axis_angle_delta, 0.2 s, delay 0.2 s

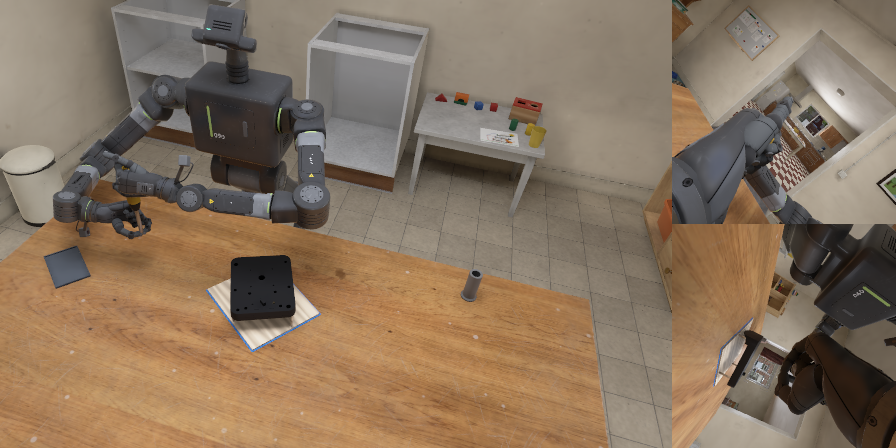R 428 -116 156, 39 90 -20, -92 40 1, 0, tips 19 40 106, 19 52 108, 6 45 63, -10 43 56, -22 42 51. L 393 -172 366, -52 -85 10, -85 50 -17, 0, tips 65 -95 79, 21 -34 65, 6 -30 59, -11 -27 54, -29 -43 71. Base. Camera 1317 625 1126, -75 -17 -65, -27 96 7

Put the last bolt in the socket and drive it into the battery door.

right position: 0.0 0.0 0.3; rotation: 0.49 -0.80 0.35 0.1; thumb: 0.3 1.7 -1.1; index: 0.3 -1.5 -1.1; middle: 0.0 0.0 0.0; ring: 0.0 0.0 0.0; little: 0.0 0.0 0.0
left position: 0.0 0.0 0.0; rotation: 0.83 -0.56 0.03 0.3; gripper: 0.1; thumb: -0.2 0.0 0.0; index: 0.0 -0.1 -0.2; middle: 0.0 -0.3 -0.1; ring: 0.0 -0.2 -0.3; little: 0.0 0.0 -0.2
